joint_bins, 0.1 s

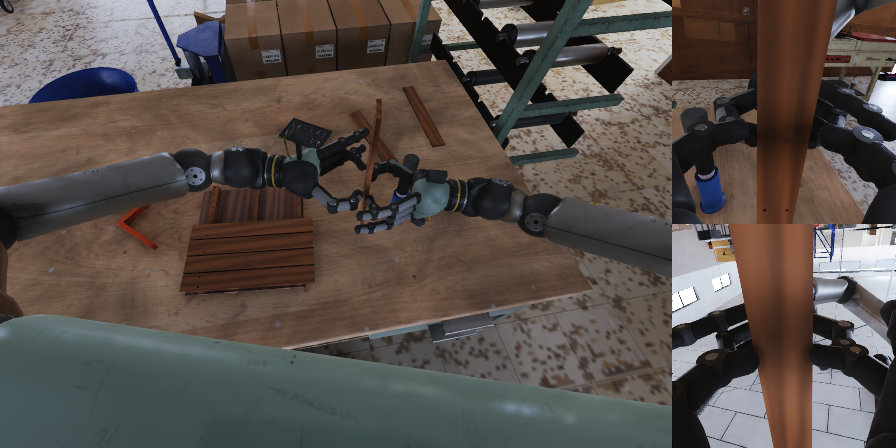R joints 66 54 -100 106 7 39 -28, 472 0 250, -3 100 1, -100 -3 0, 34, tips 0 -27 129, 23 77 145, 0 25 131, -23 78 145. L joints 51 56 -77 110 -9 35 147, 473 6 270, 1 -100 -1, -100 -1 1, 49, tips 0 34 129, 23 -100 131, 0 -32 131, -23 -103 129. Torso joints 741. Base. Camera 122 9 692, 51 7 -86, 14 -99 0

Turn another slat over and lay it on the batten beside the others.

128 128 128 128 128 128 128 39 128 128 128 128 128 128 128 128 128 128 128 128 128 127 128 128 128 127 128 100 128 128 128 128 128 128 128 128 128 128 128 128 128 128 128 128
